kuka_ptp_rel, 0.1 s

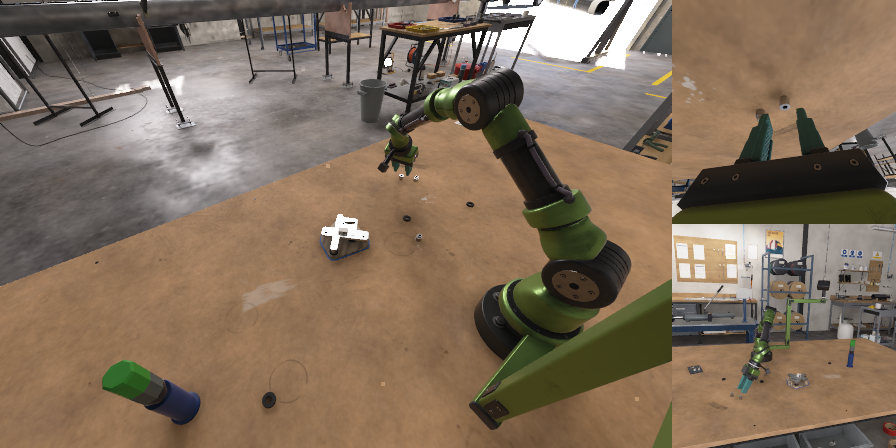R joints -2 48 -21 81 -29 45 61, 532 -202 56, 16 -47 -87, 95 32 0, 36. Camera 46 452 550, 57 -42 -70, -59 -80 0

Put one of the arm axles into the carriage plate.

PTP_REL {A1 0.23, A2 0.82, A3 0.09, A4 -0.49, A5 0.18, A6 -0.39, A7 0.20}
